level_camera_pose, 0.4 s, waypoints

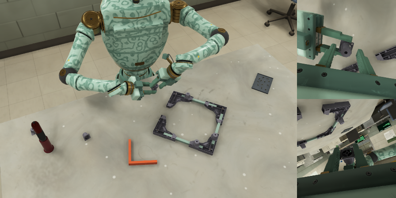R 22 920 879, 87 36 33, -24 -28 93, 32. L 41 897 876, -56 82 11, 79 49 36, 50. Base. Camera 1086, 0 75 66, 100 0 0
R505730470587536533476472593032 L510724469444582511579549536050 B500500500

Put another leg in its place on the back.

R505730470587536533476472593000 L510725469444582511579550535010
